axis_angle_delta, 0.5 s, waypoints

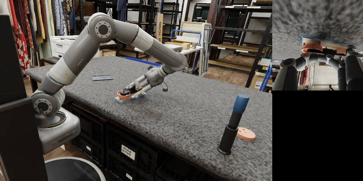R 520 -164 54, -7 72 -69, -100 -10 0, 0, tips 0 -11 158, 30 101 174, 0 8 160, -30 94 176. Base. Camera -236 -680 427, 75 53 -40, 60 -80 7

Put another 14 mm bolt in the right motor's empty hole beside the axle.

position: 0.0 0.0 -0.4; thumb: 0.0 0.9 -0.5; index: 0.0 0.6 -0.4; middle: 0.0 -1.5 -0.9
